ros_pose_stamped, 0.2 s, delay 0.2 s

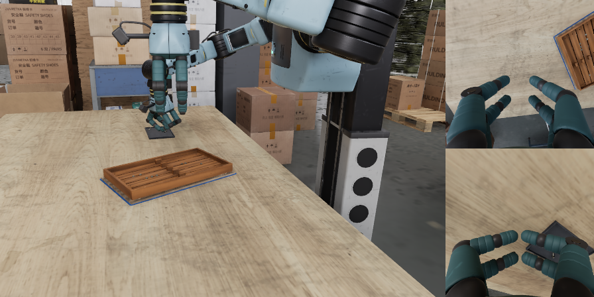R 440 -297 42, -11 -12 -99, 74 -68 0, 3, tips 19 -10 109, 19 10 109, -19 10 109, -19 -10 109. L 393 338 276, 0 0 -100, 0 -100 0, 29, tips 19 22 130, 19 -23 131, -19 -23 131, -19 23 131. Base. Camera 371 980 411, -10 -94 -32, -99 10 2
right_pose: {position: {x: 0.4397, y: -0.2975, z: 0.0417}, orientation: {x: 0.912, y: 0.401, z: -0.075, w: 0.034}}
right_gripper: {position: 0.0031}
right_thumb: {thumb_x: 0.0186, thumb_y: -0.0097, thumb_z: 0.1089}
right_index: {index_x: 0.0186, index_y: 0.0095, index_z: 0.1091}
right_middle: {middle_x: -0.0186, middle_y: 0.0101, middle_z: 0.1092}
right_ring: {ring_x: -0.0186, ring_y: -0.0097, ring_z: 0.1092}
left_pose: {position: {x: 0.3928, y: 0.3376, z: 0.2761}, orientation: {x: 1.000, y: 0.000, z: -0.002, w: 0.001}}
left_gripper: {position: 0.0293}
left_thumb: {thumb_x: 0.0186, thumb_y: 0.0224, thumb_z: 0.1304}
left_index: {index_x: 0.0186, index_y: -0.0231, index_z: 0.1309}
left_middle: {middle_x: -0.0186, middle_y: -0.0226, middle_z: 0.1308}
left_ring: {ring_x: -0.0186, ring_y: 0.0230, ring_z: 0.1307}
base: {forward: 0.0000, left: 0.0000, turn_left: 0.000}

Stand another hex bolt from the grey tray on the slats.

right_pose: {position: {x: 0.4348, y: -0.4075, z: 0.0354}, orientation: {x: 0.891, y: 0.445, z: -0.075, w: 0.041}}
right_gripper: {position: 0.0033}
right_thumb: {thumb_x: 0.0186, thumb_y: -0.0099, thumb_z: 0.1094}
right_index: {index_x: 0.0186, index_y: 0.0098, index_z: 0.1093}
right_middle: {middle_x: -0.0186, middle_y: 0.0103, middle_z: 0.1093}
right_ring: {ring_x: -0.0186, ring_y: -0.0096, ring_z: 0.1094}
left_pose: {position: {x: 0.3928, y: 0.3374, z: 0.2762}, orientation: {x: 1.000, y: 0.000, z: -0.002, w: 0.000}}
left_thumb: {thumb_x: 0.0186, thumb_y: 0.0231, thumb_z: 0.1305}
left_index: {index_x: 0.0186, index_y: -0.0224, index_z: 0.1309}
left_middle: {middle_x: -0.0186, middle_y: -0.0222, middle_z: 0.1307}
left_ring: {ring_x: -0.0186, ring_y: 0.0226, ring_z: 0.1306}
base: {forward: 0.0002, left: 0.0001, turn_left: 0.001}
